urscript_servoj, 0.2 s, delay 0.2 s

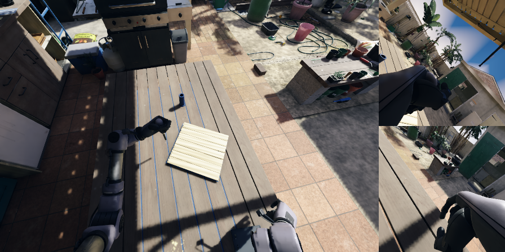R joints -45 5 137 -29 -73 63, 200 -364 862, 0 1 -100, 58 -82 -1, 8, tips 15 30 109, 22 62 109, 5 44 74, -11 40 66, -27 38 60. L joints 16 11 95 102 -70 21, 515 75 1064, -34 -93 12, -94 34 -7, 0, tips 35 -63 103, 21 -37 69, 5 -36 68, -11 -32 63, -26 -33 57. Torso joints 564. Base. Head 0 60. Camera 226 0 1581, 50 0 -87, 0 -100 0
servoj([-0.7935, 0.0846, 2.3977, -0.5052, -1.2733, 1.0923]) # right
rq_move(234) # right
set_thumb([0.015, 0.030, 0.109]) # right
set_index([0.022, 0.062, 0.109]) # right
set_middle([0.005, 0.044, 0.074]) # right
set_ring([-0.011, 0.040, 0.066]) # right
set_little([-0.027, 0.038, 0.060]) # right
servoj([0.2845, 0.1970, 1.6666, 1.7870, -1.2269, 0.3681]) # left
rq_move(255) # left
set_thumb([0.035, -0.063, 0.103]) # left
set_index([0.021, -0.037, 0.069]) # left
set_middle([0.005, -0.036, 0.068]) # left
set_ring([-0.011, -0.032, 0.063]) # left
set_little([-0.026, -0.033, 0.057]) # left
set_torso([0.564])
set_base([0.000, 0.000, 0.0000])
set_head([-0.0015, 1.0479])

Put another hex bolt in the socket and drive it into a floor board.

servoj([-0.7909, 0.0899, 2.3966, -0.5049, -1.2768, 1.0950]) # right
rq_move(235) # right
set_thumb([0.016, 0.030, 0.108]) # right
servoj([0.2866, 0.1946, 1.6693, 1.7787, -1.2277, 0.3707]) # left
set_thumb([0.034, -0.065, 0.102]) # left
set_index([0.019, -0.045, 0.056]) # left
set_middle([0.009, -0.043, 0.058]) # left
set_ring([-0.009, -0.044, 0.055]) # left
set_little([-0.025, -0.042, 0.049]) # left
set_base([0.004, 0.052, -0.2017])
